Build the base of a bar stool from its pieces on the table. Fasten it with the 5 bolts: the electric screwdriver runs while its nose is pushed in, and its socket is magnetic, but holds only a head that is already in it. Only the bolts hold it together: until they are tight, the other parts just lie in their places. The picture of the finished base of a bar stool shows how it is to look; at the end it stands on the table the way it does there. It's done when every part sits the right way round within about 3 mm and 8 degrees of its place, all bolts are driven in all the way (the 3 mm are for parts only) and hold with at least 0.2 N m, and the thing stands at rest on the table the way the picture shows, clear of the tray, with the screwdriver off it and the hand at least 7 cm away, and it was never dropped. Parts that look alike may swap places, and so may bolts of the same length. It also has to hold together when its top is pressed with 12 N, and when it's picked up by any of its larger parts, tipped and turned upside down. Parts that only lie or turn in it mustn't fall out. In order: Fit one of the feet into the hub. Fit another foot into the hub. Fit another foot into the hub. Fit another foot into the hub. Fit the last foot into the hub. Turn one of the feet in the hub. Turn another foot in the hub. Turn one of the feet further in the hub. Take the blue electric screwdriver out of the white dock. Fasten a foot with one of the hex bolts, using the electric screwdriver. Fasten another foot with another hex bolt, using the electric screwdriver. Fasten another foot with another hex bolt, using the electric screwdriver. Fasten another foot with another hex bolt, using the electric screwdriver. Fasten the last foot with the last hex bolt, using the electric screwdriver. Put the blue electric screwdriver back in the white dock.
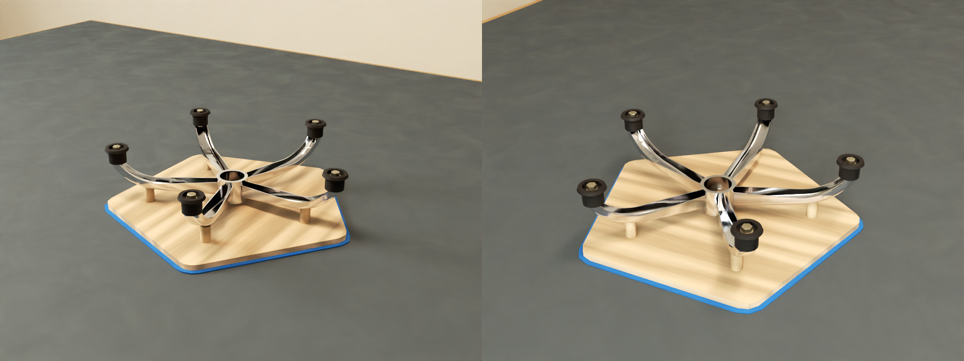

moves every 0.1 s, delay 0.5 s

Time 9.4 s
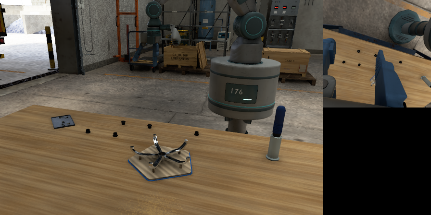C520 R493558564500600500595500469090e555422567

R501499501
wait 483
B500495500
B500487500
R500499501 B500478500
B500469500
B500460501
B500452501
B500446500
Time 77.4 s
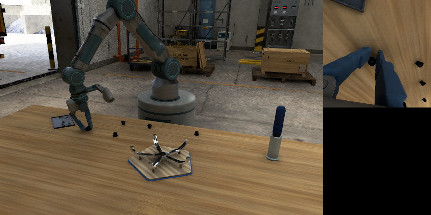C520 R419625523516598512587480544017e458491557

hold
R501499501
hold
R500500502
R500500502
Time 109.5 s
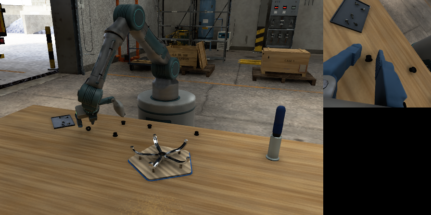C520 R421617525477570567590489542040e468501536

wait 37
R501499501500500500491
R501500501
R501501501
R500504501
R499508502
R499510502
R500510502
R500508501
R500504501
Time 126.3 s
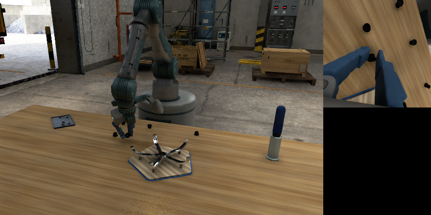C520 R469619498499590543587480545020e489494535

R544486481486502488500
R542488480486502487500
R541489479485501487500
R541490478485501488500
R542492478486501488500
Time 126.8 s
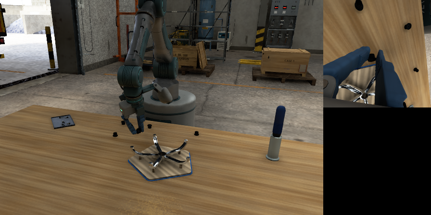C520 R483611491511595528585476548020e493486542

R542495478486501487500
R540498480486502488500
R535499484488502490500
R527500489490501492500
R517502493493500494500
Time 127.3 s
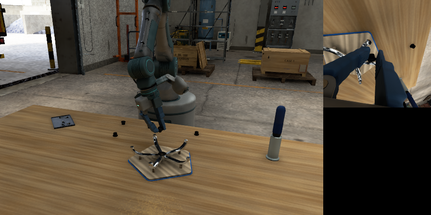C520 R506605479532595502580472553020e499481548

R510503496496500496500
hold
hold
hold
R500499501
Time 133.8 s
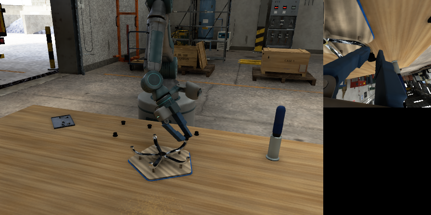C520 R530611473556579476572468562020e501483545

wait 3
R499501501
hold
R499501501
R500501501
R500501501
R500500501
R500501501
R500502501
hold
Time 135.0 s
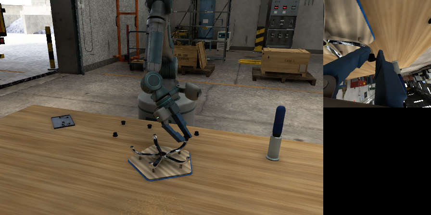C520 R530612473556579476572468562020e501484544

R500500500
R500500501
R500501501
R500501501500500499500
R500501501501500498500
hold
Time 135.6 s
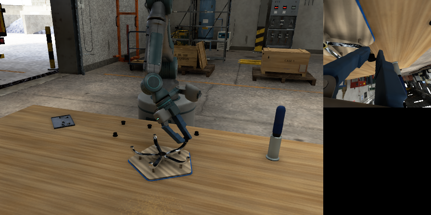C520 R529613473556579476572468562020e500484543

R500501501501500499500
R500501501501500499500
R500502501501500498500
hold
R501502501501500499500
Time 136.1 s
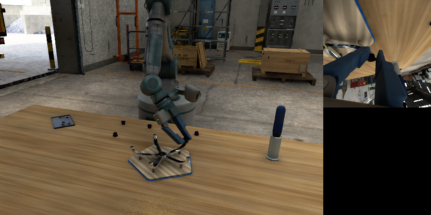C520 R529614473557578476571467562020e500485542

hold
hold
hold
R500503502
hold
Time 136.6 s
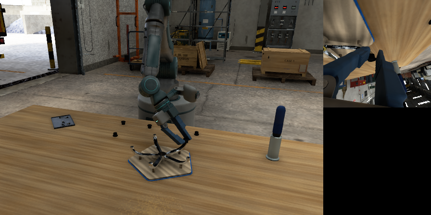C520 R529614473560577477570464562020e499486541

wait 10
R500500501
R500498501501500500518
hold
hold
hold
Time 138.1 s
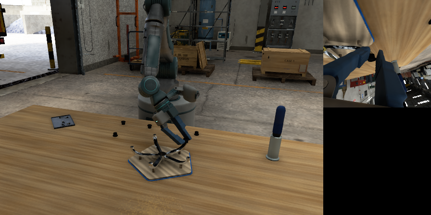C520 R529614473560577477570464562020e499486541

R501499502
hold
R501499502
R502498502
R503498503
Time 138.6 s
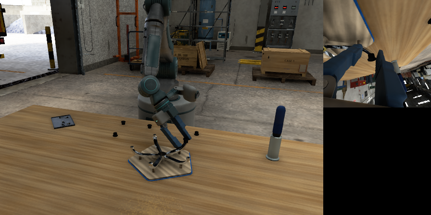C520 R529614473560577478570463561038e499486541

hold
R501499501
hold
hold
hold
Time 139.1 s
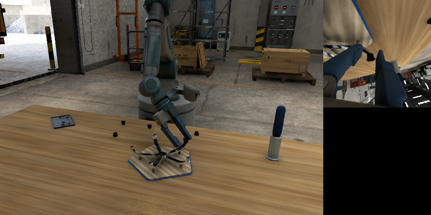C520 R530613474560577478570463561038e499486542

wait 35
R501498501
R501495501
R501492501500500500510
R500486501
R498481503500500501500
R493482505502500503500
R487487508504499505500
R480494511507497508500
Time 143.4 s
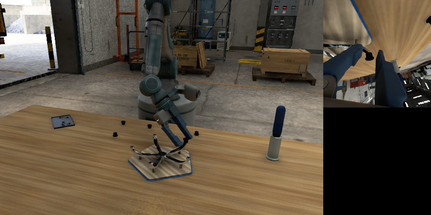C520 R531613474560577478570463561038e500485542

R475499515509497512500
R471501517510497514500
R468501517511496515500
R466501517512496515500
R466501516512496515500
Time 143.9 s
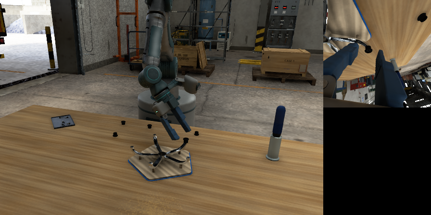C520 R528605476557580480571464560048e500481549

R466502516512496516500
R466503516512496516500
R466504517512496516500
R466504518512496516500
R467504517512496516500
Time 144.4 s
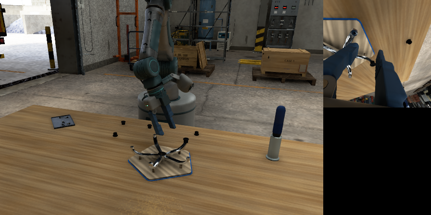C520 R510606485534594502576472559048e500479551

R469504517512496515500
R469505517512496515500
R468505517511496516500
R468505516512496516500
R469504515512496516500
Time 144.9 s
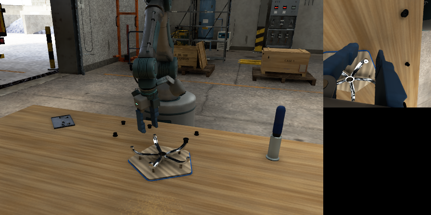C520 R494608492509597522579480559048e500481548

R469506515512496515500
R469507517512496515500
R468507518512496515500
R469506517511496515500
R473506516510496514500
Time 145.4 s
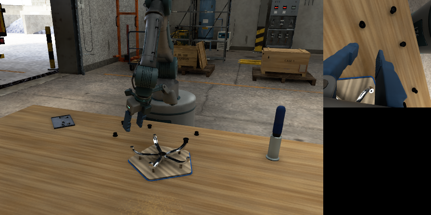C520 R476610501480589541579489560048e499486541

R478505514509497511500
R485504510506498508500
R491502506504498505500
R496501504
R499500502
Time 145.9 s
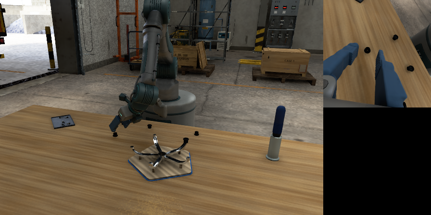C520 R459614509455570556577497564048e497495532

hold
hold
hold
hold
hold
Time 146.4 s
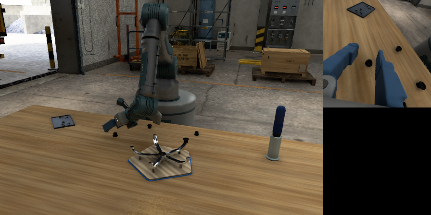C520 R452616513445557561574500567048e496500527

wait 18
R500499501500500500480
R500500501
R499502501
R498506501
R497509500
R498510500
R499509500
R499507500
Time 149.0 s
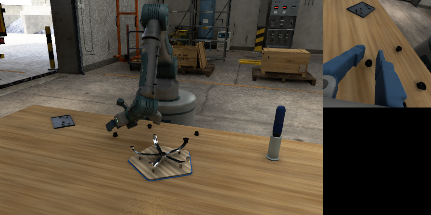C520 R452617513445557561574500567027e496500526

R499503500
hold
R500499501
hold
hold
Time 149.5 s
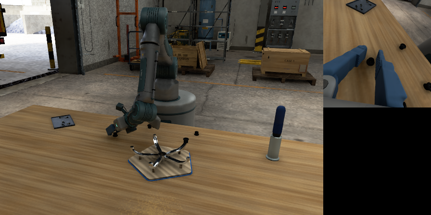C520 R451622513445557561574500567028e495504524

R500499501500500500488
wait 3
R500499501500500500497
hold
hold
R500499501500500500509
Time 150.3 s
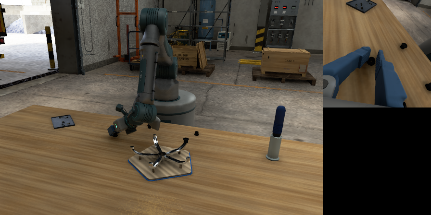C520 R451622512445557561574500567016e495505523

hold
hold
hold
hold
hold
hold
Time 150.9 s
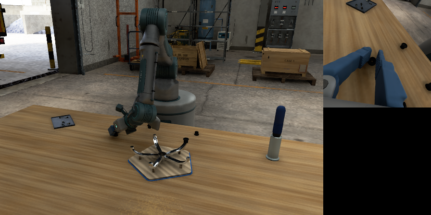C520 R451622513445557561574500567016e495505523

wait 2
R501498501499500500500
R501497501498500499500
R500496501497501496500
R499496501495501492500
R499498502492502489500
R498499502490502487500
R498500503489502486500
R499501503489502486500
R499501503490502486500
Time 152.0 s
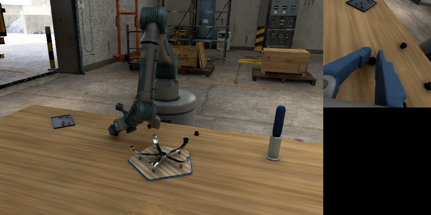C520 R451622513448561559575499566017e494501526

R499501502490502486500
R499501501489502486500
R499501501489502486500
R500501502490502486500
R500501501490502486500
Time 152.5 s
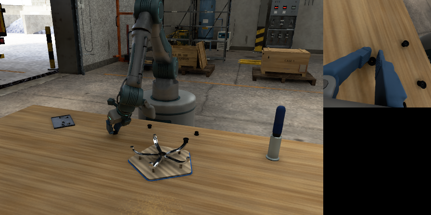C520 R450622513465580549576494565017e489493535

R501501501489502486500
R501501502489502487500
R500501501490502489500
R499501501492501490500
R500501501496501493500
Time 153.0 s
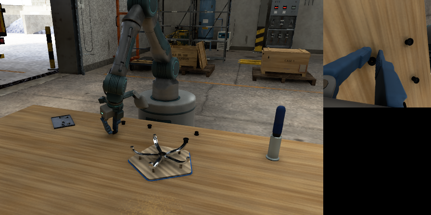C520 R449623514489594533575486564017e481487545

R501500501498501497500
hold
R501499501
hold
hold
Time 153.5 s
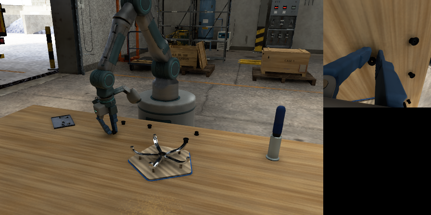C520 R449625515514598515573480565017e473486552

hold
R500499501
R500500502
R500500502
R500500502
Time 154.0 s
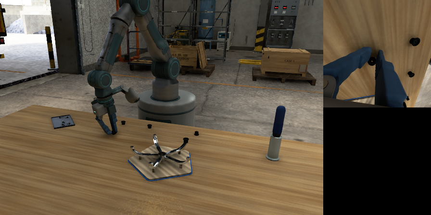C520 R449625515515598514573479565017e473486552

R499500502
R499500502
R499500502
hold
R499500502
R499500502
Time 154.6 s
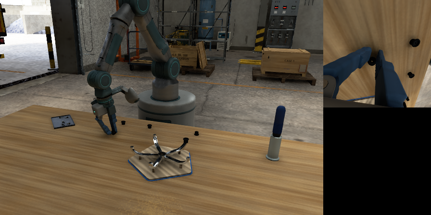C520 R449625515515598514573479565017e472486552

R499500502500500500500
R499500502
R499499502
R499499502
hold
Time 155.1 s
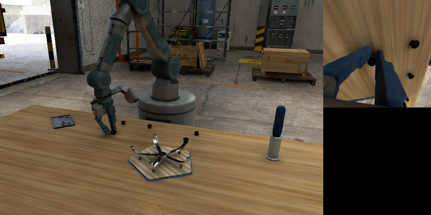C520 R448626516515598514573479565017e472486553

hold
R501499501
hold
hold
hold
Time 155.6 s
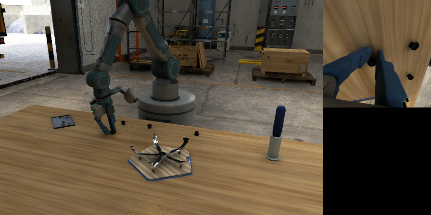C520 R447626516515598514573479565017e471486553

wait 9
R501500501
R500500502
hold
R499500502
R499500502
R499500502
R499500502
R499501503
hold
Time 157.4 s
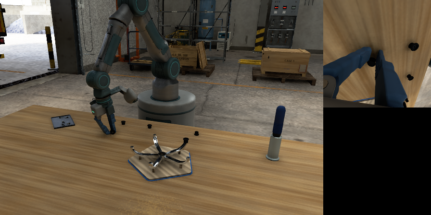C520 R447626517515598514573479565017e471486553

R499501503
hold
hold
hold
hold
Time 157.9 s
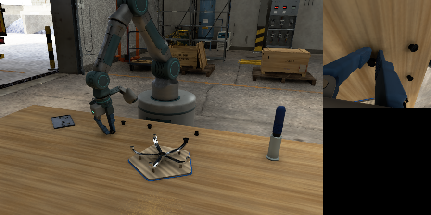C520 R447626517516598514573479565017e471486553

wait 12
R500501503
R499501503
R499501503
R499501503
R499501504
R498501504
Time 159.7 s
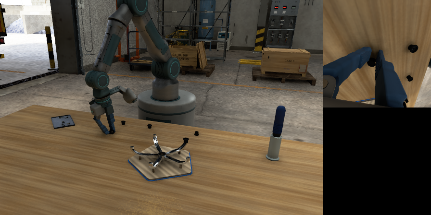C520 R446626518516598514573479565017e470486553

hold
R499501503
hold
hold
hold
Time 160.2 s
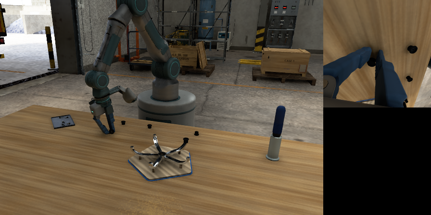C520 R446626519516598514573479565017e470486554

hold
hold
hold
hold
hold
hold
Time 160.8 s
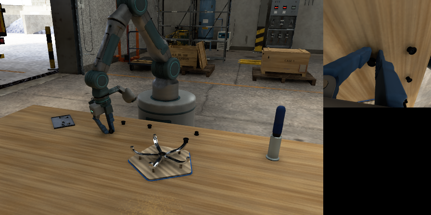C520 R445626519515598514573479565017e470486554

hold
hold
hold
hold
hold
hold
hold
R500501502500500500514
R500501502500500500506
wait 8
R500500502501500500518
R500497502
R500492502501500501500
R500487501502501502500
R499488499504501504500
R502489500507501506500
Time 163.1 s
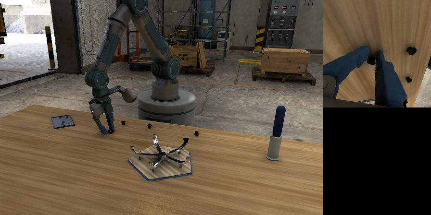C520 R445626519515598514573480565022e470486554

R504491500510502508500
R505494501512503510500
R504496500513502512500
R504496500514502512500
R504496500514503512500
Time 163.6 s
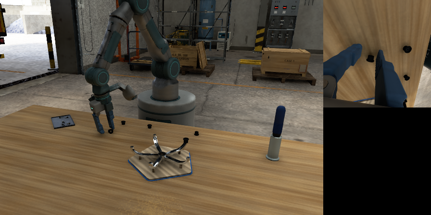C520 R445622520513598517574479564040e472484555

R503495500514503512500
R504495500514502512500
R504495500513502512500
R504495500512502511500
R503496500511502509500
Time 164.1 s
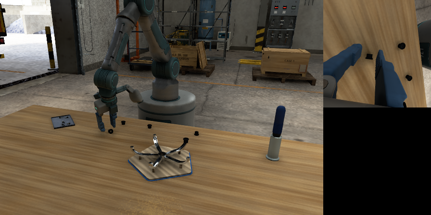C520 R447620519496592538580481556040e479486548

R502497501508501506500
R502498501505501504500
R502498501503501503500
hold
hold
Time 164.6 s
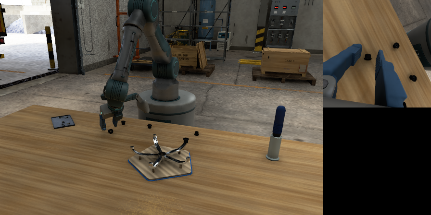C520 R448617519479578560587487548040e483494537

hold
hold
R500499501
hold
hold
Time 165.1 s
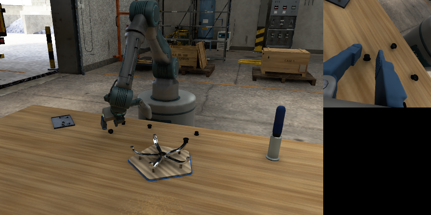C520 R449617518475570567589489545040e485497532

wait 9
R500499501500500500491
R500500501
R499502501
R497505501500501500500
R496509501
R496511501500501500500
R497511501
R499508501499501500500
